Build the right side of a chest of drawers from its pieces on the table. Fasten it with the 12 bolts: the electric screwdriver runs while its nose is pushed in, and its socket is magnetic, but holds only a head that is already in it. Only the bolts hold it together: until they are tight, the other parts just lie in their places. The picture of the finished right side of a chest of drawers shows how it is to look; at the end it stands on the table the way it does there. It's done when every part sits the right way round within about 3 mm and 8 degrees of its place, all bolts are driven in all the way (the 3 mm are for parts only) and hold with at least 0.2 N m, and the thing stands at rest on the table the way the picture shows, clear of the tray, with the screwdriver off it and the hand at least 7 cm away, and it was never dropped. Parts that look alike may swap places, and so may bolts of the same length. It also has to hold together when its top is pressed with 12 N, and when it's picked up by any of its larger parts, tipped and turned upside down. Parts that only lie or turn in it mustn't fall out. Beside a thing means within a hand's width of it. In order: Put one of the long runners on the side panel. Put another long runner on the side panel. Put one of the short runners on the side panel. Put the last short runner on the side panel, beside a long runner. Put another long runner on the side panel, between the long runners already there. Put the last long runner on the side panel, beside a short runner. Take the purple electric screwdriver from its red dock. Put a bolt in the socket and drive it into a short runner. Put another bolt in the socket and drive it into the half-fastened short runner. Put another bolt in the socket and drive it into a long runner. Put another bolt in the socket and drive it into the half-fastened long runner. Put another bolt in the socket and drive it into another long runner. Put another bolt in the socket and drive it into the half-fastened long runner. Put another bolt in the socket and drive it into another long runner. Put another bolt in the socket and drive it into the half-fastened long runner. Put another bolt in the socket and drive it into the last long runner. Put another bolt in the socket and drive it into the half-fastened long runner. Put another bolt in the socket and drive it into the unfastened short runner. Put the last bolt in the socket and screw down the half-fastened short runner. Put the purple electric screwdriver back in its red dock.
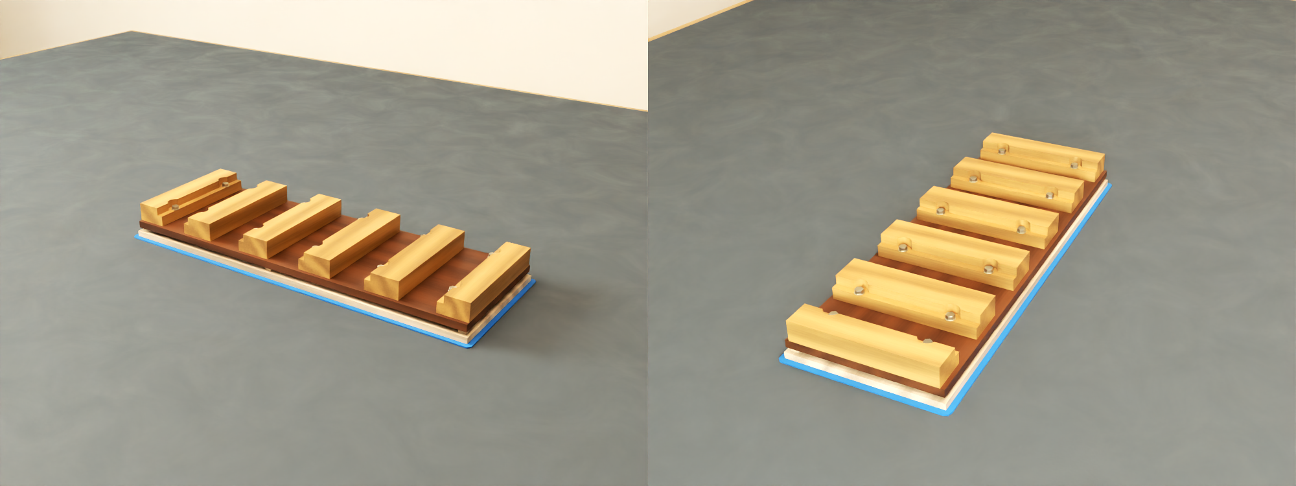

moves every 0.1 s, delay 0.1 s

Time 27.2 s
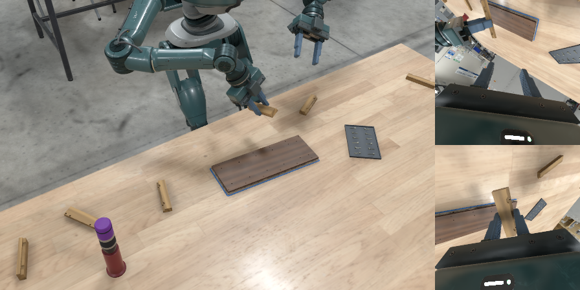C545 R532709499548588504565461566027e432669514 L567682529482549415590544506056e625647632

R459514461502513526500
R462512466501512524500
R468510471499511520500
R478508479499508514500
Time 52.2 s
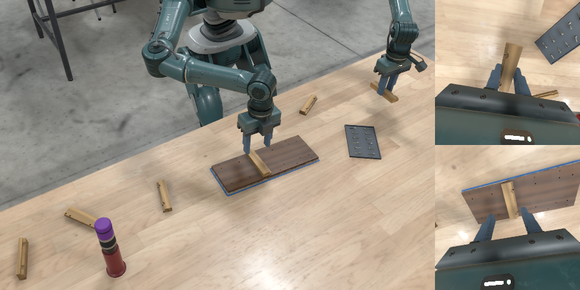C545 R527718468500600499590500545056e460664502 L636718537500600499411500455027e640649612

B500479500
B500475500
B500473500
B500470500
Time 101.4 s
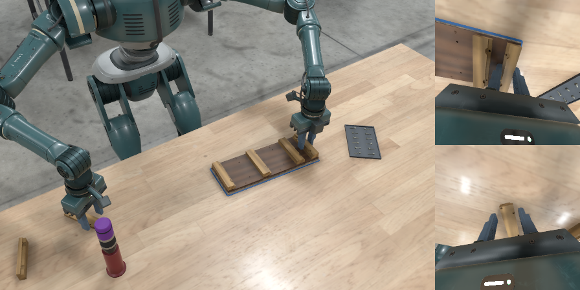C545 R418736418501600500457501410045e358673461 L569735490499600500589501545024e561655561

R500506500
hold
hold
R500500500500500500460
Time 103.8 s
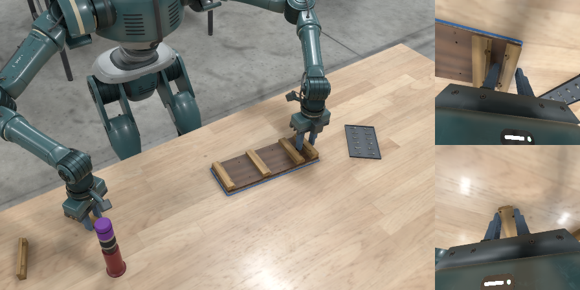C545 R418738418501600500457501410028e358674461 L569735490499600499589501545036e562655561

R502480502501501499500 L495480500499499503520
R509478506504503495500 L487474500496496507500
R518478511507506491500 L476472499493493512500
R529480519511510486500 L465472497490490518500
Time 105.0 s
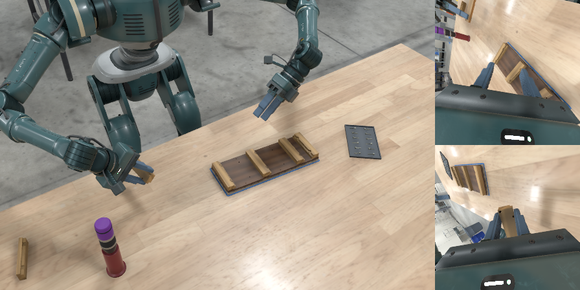C545 R456715443560569540446572456028e362681463 L528703487437565457536573558056e566657585

R546481532530510483500 L456475496495494529500
R545481532531507484500 L462481494496496523500
R545480532531505484500 L470488493497498516500
R544480531531504484500 L479495493498499509500
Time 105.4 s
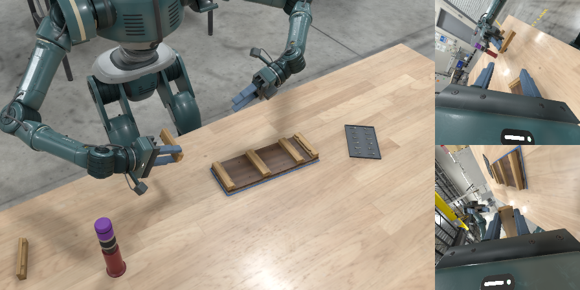C545 R475707457579531553464593499028e369693467 L510693485422532447498584554056e565665588

R542481529531502484500 L486500494
R536483525527500486500 L493501497
R530486520522499489500 L497500498
R520490514516499493500
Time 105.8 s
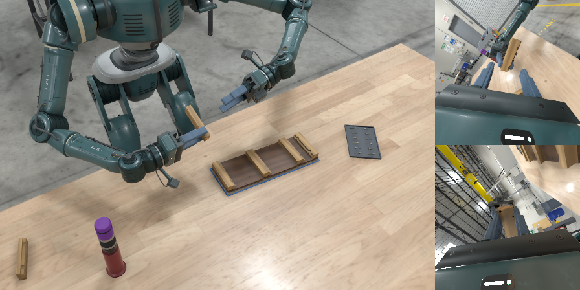C545 R492699468583489555485590541028e383706476 L503691483420525446490585552056e564668585

R513494509510499495500
R506497504
hold
hold
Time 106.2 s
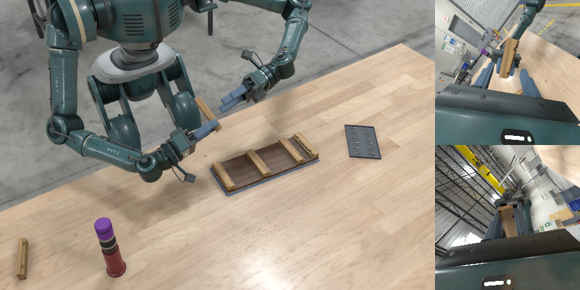C545 R498696473581474553491583555028e390710480 L503691483420525445491585552056e564668585

hold
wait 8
L499500500500500501490
L495501498500501501500
L490502495500502500500e500499489
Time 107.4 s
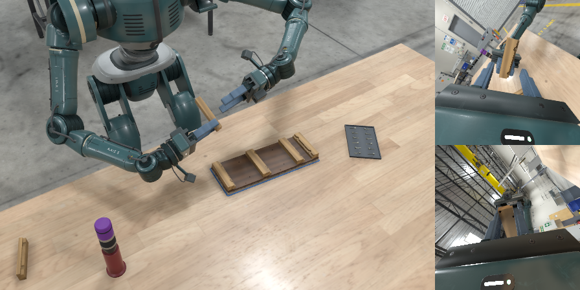C545 R498696473581474553491583555028e389710480 L503691483420524445490585552052e564668585

L484503491
L481504490500502500500
L483505491
L487505493
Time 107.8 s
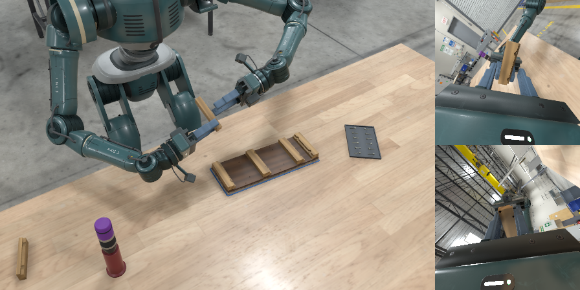C545 R498696473581474553491583555028e389711480 L497692480418524448492585553046e563669579

L492503495
L496501497
hold
hold
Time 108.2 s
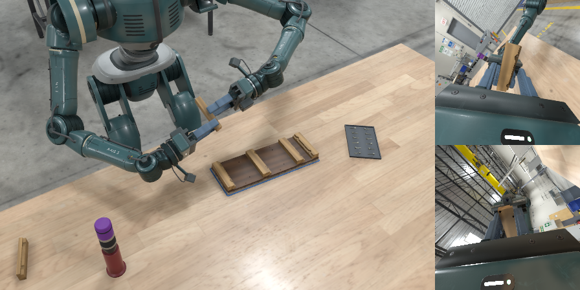C545 R498696473581474553491583555028e389711480 L493694477418524448492585553046e562670576

L500500500500500500460
L500500500500500500460
L500500500500500500460
hold
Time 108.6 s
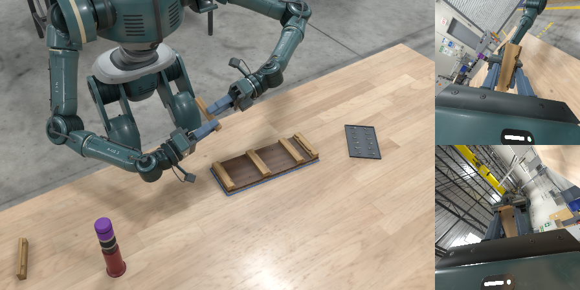C545 R498696473581474553491583555028e389711480 L493694477418524448492585553032e562670576

hold
hold
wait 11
R500500500500500500523
hold
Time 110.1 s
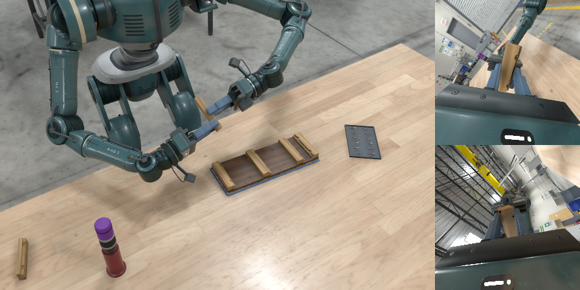C545 R498696473581474553491583555028e389711480 L493694477418524448492585553027e562670576

hold
hold
hold
hold
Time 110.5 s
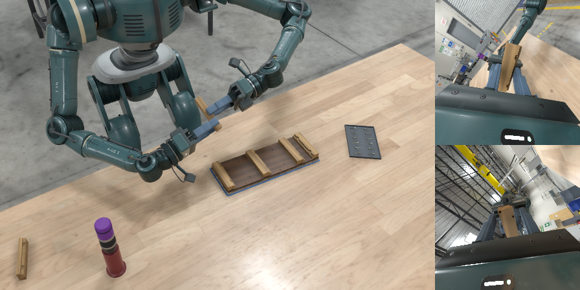C545 R498696473581474553491583555051e389711480 L493694477418524448492585553027e562670576

hold
R497501498
R494502496
R489504492 L500498503
R484505488500500501505 L501497506
R477507484498500503500 L504495510500500498500
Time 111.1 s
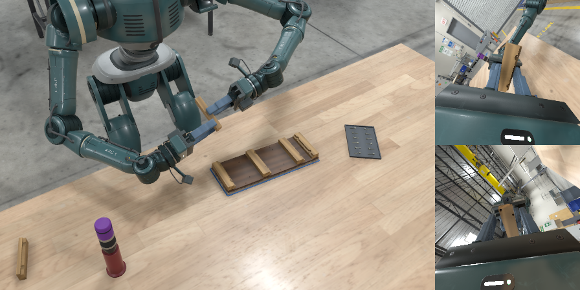C545 R496697471581474553491583555051e388710480 L493694478418524448492585553027e562670576

R471509480495500506500 L507495512501500496500
R465509476492500509500 L514500512502501490500
R462508472489500512500 L521507509502503484500
R459509471487500515500 L528516502504505477500
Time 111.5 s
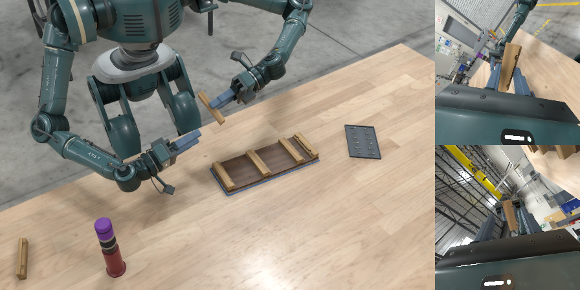C545 R484700463583484554484585550056e379706476 L496692482420531449498584554027e564665581

R456511471486500517500e467473485 L534525497505507471500
R455511469485500518500 L538529493506508468500e501472477
R455510468485500518500 L541530493507509467500
R454509467486499518500 L543529493508510467500
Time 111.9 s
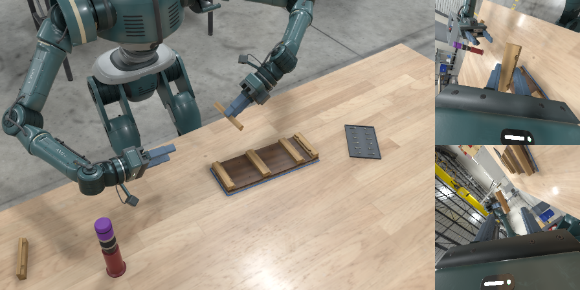C545 R466705450583514554464588532056e365695469 L510701482433562458534575557027e565655576

R453510466486499518500 L542529494510512468500
R453510467486499517500 L542529495511513469500
R453509468486498517500 L542528496511513470500
R452508469486498518500 L539527497511513473500
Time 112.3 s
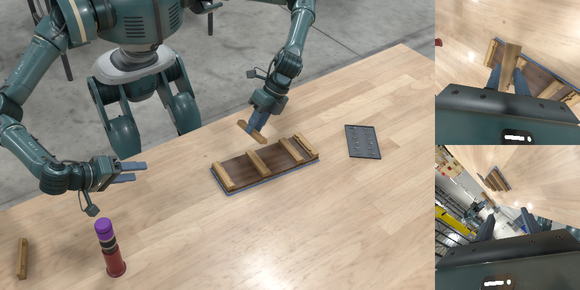C545 R447708436575545548442580514056e357683465 L528713479464590478571542556027e563648563

R451508467485498518500 L534527497511512477500
R451509466486498519500 L525527498509509483500e487500474
R452509465486498518500 L516526499506506489500
R452509466486498518500 L508524500503503494500
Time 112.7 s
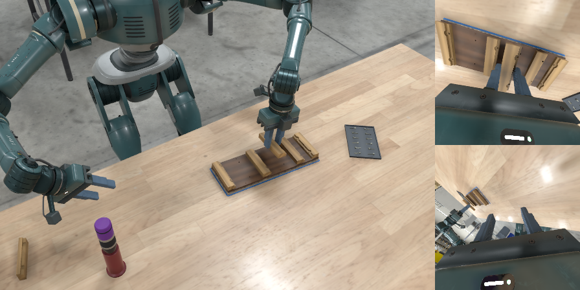C545 R427712423558572538423564497056e353674463 L542724478493600496588508547027e557646551

R451509468486498519500 L502521500
R451508467486498519500 L500514499
R452508465486498519500 L499508500
R452507465487497519500 L499504500
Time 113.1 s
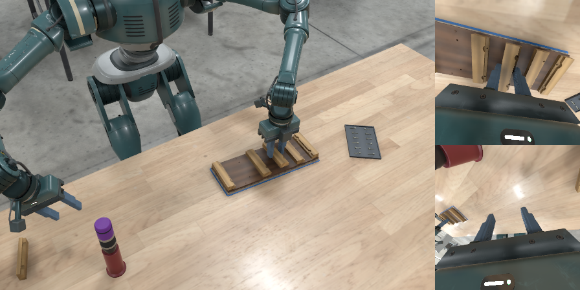C545 R407715409536591523409540484056e352668462 L544732478499600499589502545027e555650547

R452506467487497518500
R457508471488498516500
R465511475490498513500
R477515483494499510500
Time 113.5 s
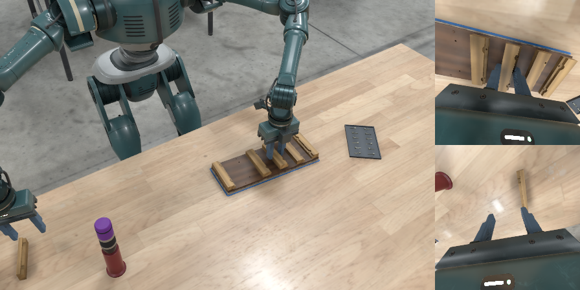C545 R387718395511599506404512477056e353665460 L544733478499600499589502545027e555650547

R488516489496499506500
R496514495
R500511498499500501500
R501507500
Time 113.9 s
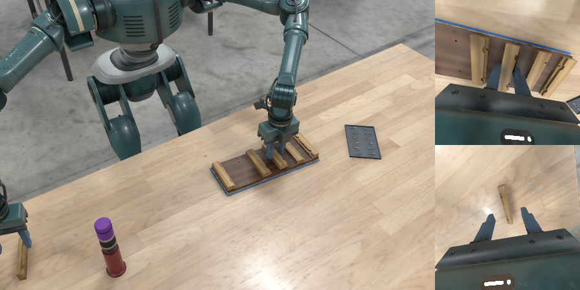C545 R380724390501600500403501474056e355667460 L544733478499600499589502545027e555650547

hold
hold
hold
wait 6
L501501500502500500500
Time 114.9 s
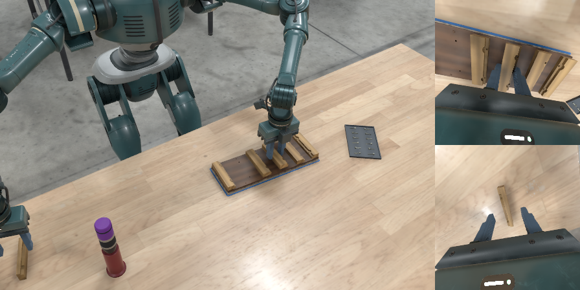C545 R380726390501600500403501475056e355667460 L544733478499600499589502545027e555650547

L501502501503500500500
L500503501
L500503500501500500500
hold
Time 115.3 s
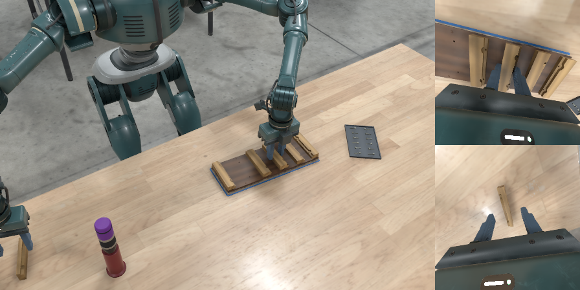C545 R380726390501600500403501475056e355667460 L544734478498600501589501545027e555651546

L500502500
L500503500
hold
hold
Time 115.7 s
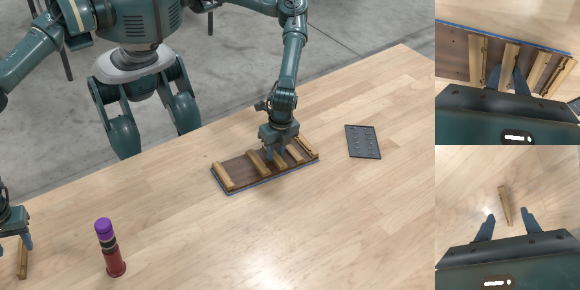C545 R380726390501600500403501475056e355667460 L544735478498600502589501545027e554651545

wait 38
L500502500
hold
hold
hold
hold
hold
hold
R500500501500500500476
R499503505
R498506511
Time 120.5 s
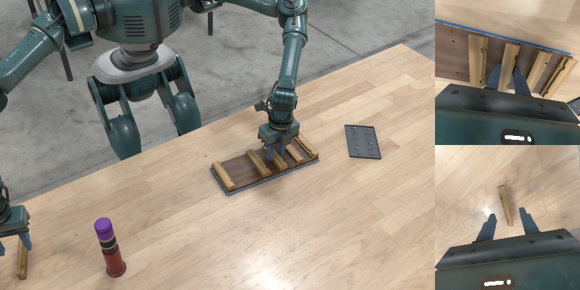C545 R380726390501600500403501475045e355667460 L544735478498600502589500545027e554651545

R497510517500499500500
R497513519
R498516514
R500518507
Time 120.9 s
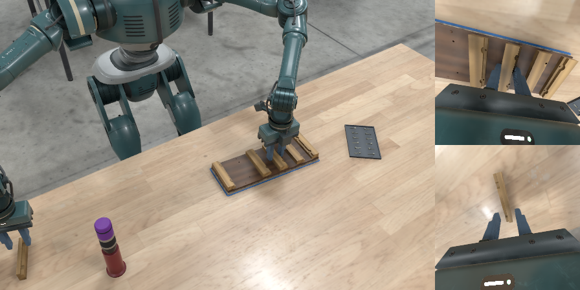C545 R379731397501600500403500474032e349667464 L544735478498600502589500545027e554651545

R501516502
R500512501
R500507500
R500504499
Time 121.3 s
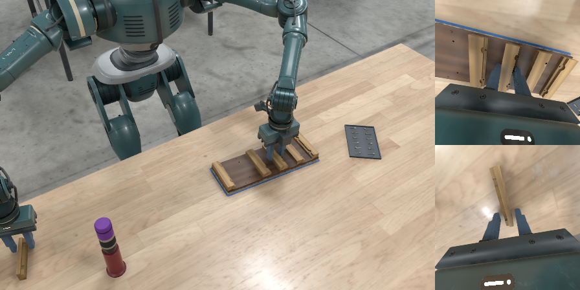C545 R379737398501600500403501474032e348668465 L544735478498600502589500545027e554651545

hold
hold
hold
R500500500500500500468
hold
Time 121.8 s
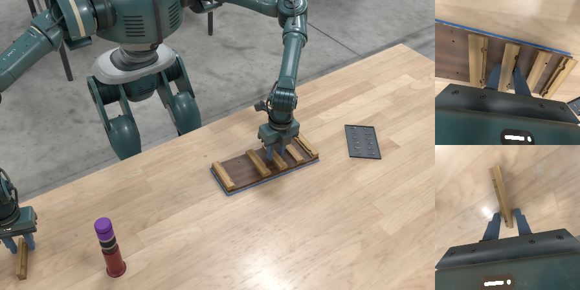C545 R379737398501600500403501474032e349669464 L544735478498600502589500545027e554651545

hold
hold
hold
hold
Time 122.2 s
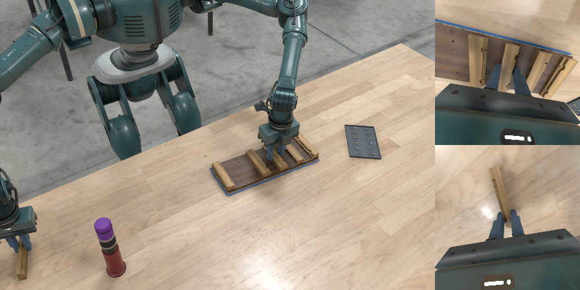C545 R379737398501600500403501474015e349669464 L544735478498600502589500545027e554651545

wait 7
L500502500499500500515
L500502500499500500512
hold
hold
hold
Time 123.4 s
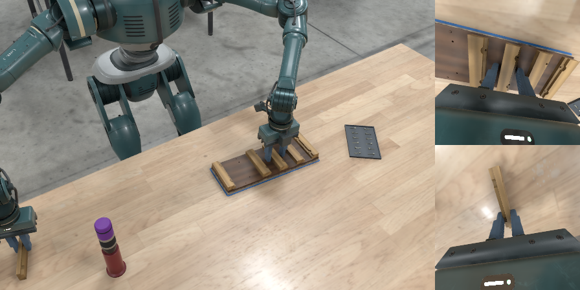C545 R379737398501600500403501474015e349669464 L544735478498600502589501545039e554652545

R500498500 L500498500
R500494500 L500494500
R500488500 L499489500500499500500
R501482500 L498483499500497501517
R506478504500500498500 L494478498500492502500
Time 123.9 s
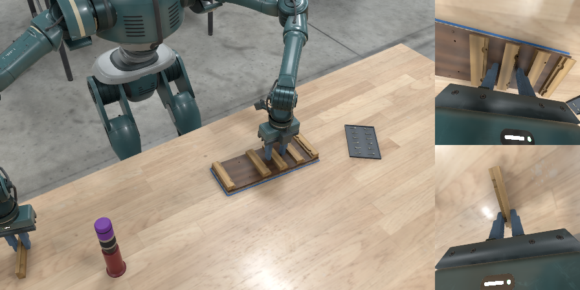C545 R379735398501600500403501474015e348668465 L544733478498600501589501545039e555650546

R513476509500501496500 L489474496501485502500
R522478516500502493500 L482473494501476504500
R530481523501502491500 L476472492501468505500
R538485529502502488500 L472474493502462507500e496486495
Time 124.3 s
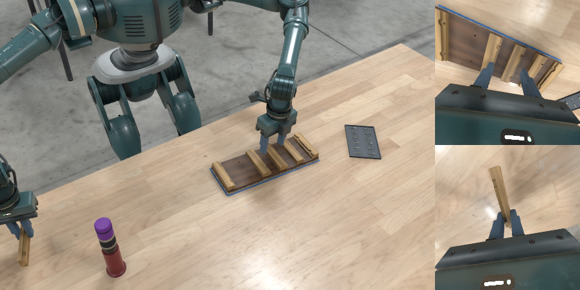C545 R384725401506600499403506475015e345664466 L540723476494600501578504563056e555646546

R543488532502502487500 L469473493504458507500
R545490534502503486500 L468473493505457508500
R546488534502503486500e492489507 L467473492506457508500
R547487534502503486500 L467475492508457508500
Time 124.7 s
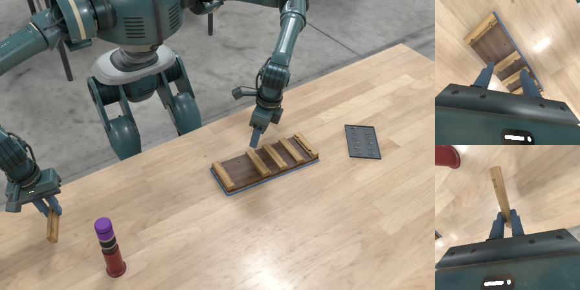C545 R401720414523597501405523479015e340662470 L527711474484599499530505595056e553640544

R546485534502502486500 L467474491509457508500
R545485534502502485500 L468475491510457508500
R545482533502503485500 L467473490511458509500
R545483532502503486500 L466474491513458509500
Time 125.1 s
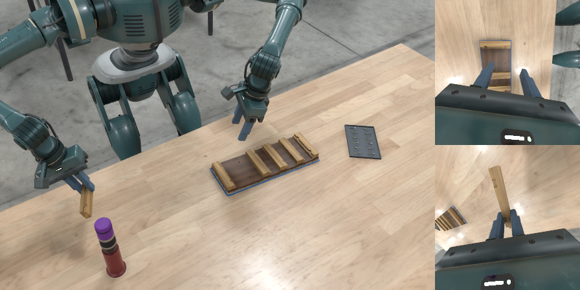C545 R420714429542591502411542483015e338658472 L513700470473596498469493595056e550635541

R546484533503502486500 L466476491514459509500
R545485533503502486500 L467476492515459509500
R544485532503502486500 L467475492516460509500
R544485531502502486500 L469477493517462508500e488484493
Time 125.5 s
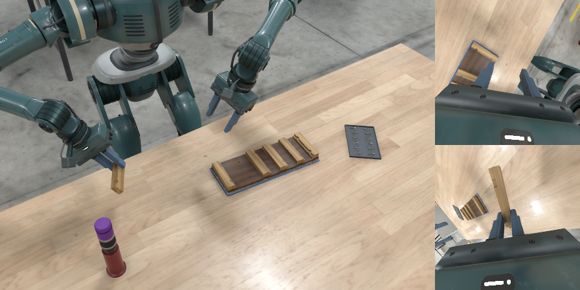C545 R439707443559580503420559488015e339660471 L498690467461592497424470558056e546630537

R545485532502502486500 L472481494516466508500
R545485533503502486500 L476488495513473507500
R545485533503502486500 L479496496510481505500
R542485532503501487500 L485502497506489503500
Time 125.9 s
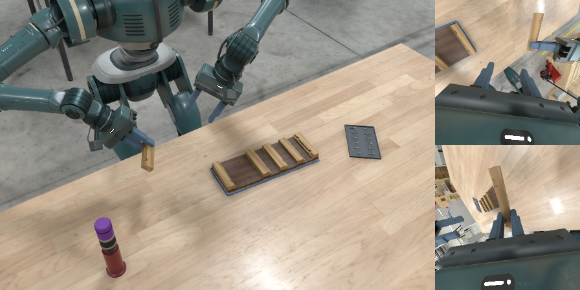C545 R458701456574567504433574493015e344668468 L486681464452588496412453508056e541625535

R538486530503501488500 L491506498503495501500
R531488525502501490500 L495507500
R524492519501501492500e517517497
R514495512501501495500
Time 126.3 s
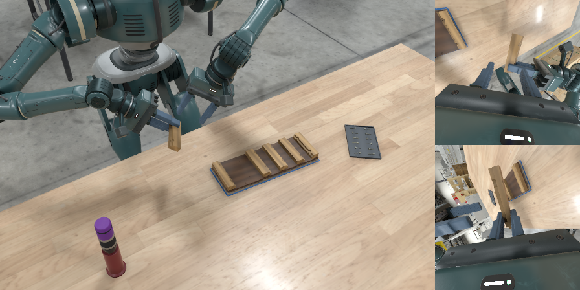C545 R473695468584553505447585497015e353679466 L481683463450587497413450496056e539625533

R506497505
hold
hold
hold
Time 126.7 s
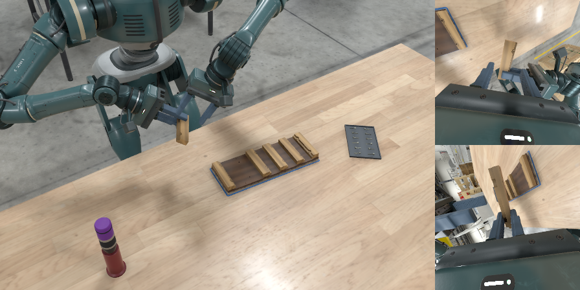C545 R477694472587549505451587498015e356681465 L481683463450587496413450496056e539625533

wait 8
L499502500500500500489
L498507500
L495513501
L492518501501500500500
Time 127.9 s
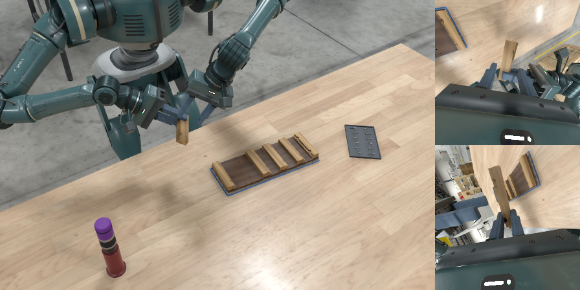C545 R477694471587550505450587498015e356681465 L480685463450587497413450496045e539626532

L490520500
L490517500
L492512500
L496508500
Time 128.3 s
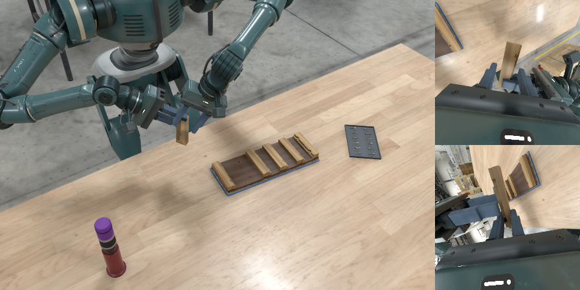C545 R477694471587550505450587498015e356681465 L476692463450587497413450496045e538629530

L498504499
hold
hold
L500500500500500500460
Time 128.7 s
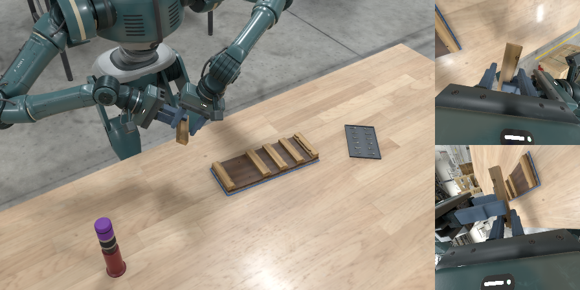C545 R477694471587550505450587498015e356681465 L476694463450587497413450496045e537630529

L500500500500500500460
L500500500500500500460
L500500500500500500467
hold
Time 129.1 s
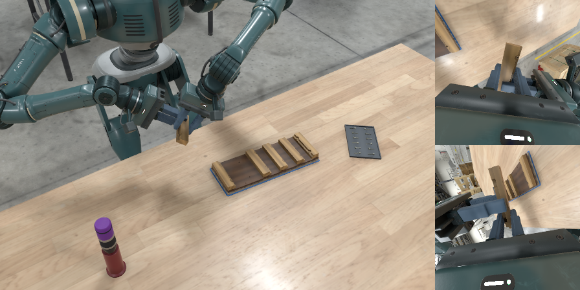C545 R477694471587549505451587498015e356681465 L475694463450587497413450496028e537630529

hold
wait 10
R499500500500500500522
hold
hold
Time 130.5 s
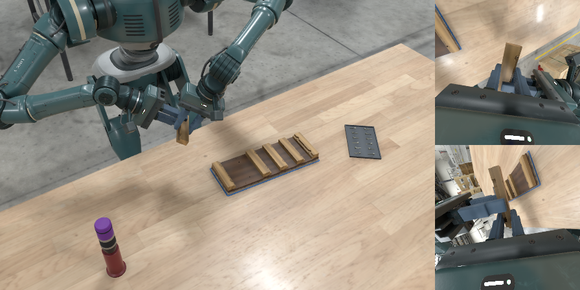C545 R477694471587550505450587498020e356681465 L476694463450587497413450495027e537630529

R500500500
hold
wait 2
R497498500
R493496499
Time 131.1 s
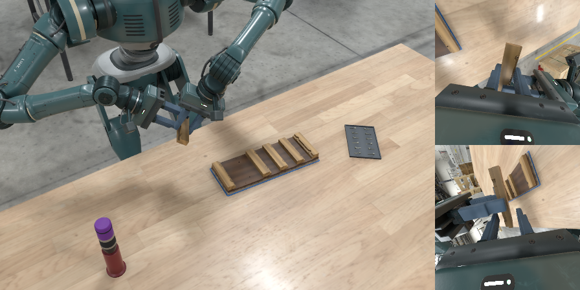C545 R477694471587550505450587498037e356681466 L476694463450587497413450496027e537630529

R488493498 L500500497
R482491497500500501519 L501500494
R472492495500500505500 L503502490497504499500
R464494493499500511500 L506504489494510497500
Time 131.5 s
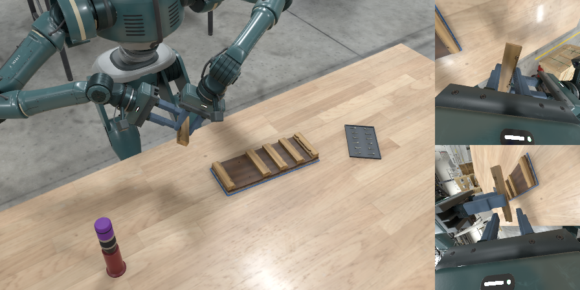C545 R472691471586550505450587498037e351677466 L476694462450587497413450496027e537631529

R456499489499499518500 L511508491491518496500
R451504486499499524500 L515510494487525494500
R447508484498500528500 L519514499484532493500e502506500
R444510483498500530500 L522516502483537491500
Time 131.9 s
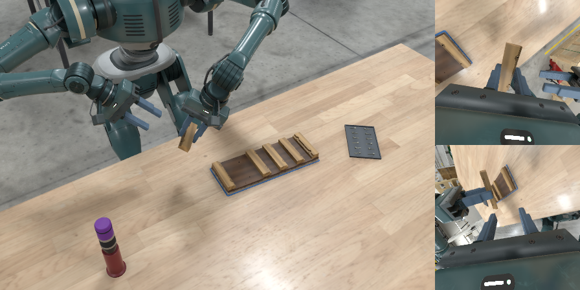C545 R455690466573569504431573497052e341662469 L480697458455589497413456523027e535634527

R441509481499500532500 L523516504483540491500
R440508481499500532500 L522516505484541491500
R444507482498500531500 L522516505486541491500
R449507484498500528500 L522516505487541491500
